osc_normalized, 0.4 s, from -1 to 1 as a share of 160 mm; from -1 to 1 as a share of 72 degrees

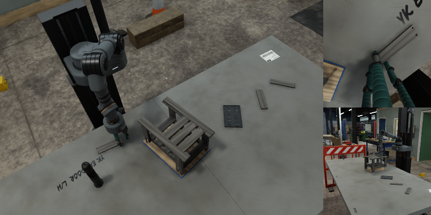R 398 -39 14, 0 0 -100, -12 -99 0, 45. Base. Camera 1176 -145 1242, -54 26 -80, 53 84 -8

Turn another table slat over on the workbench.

[0.000, 0.003, 0.087, 0.049, -0.005, 0.000, 0.34, 0.000, 0.000, 0.000]
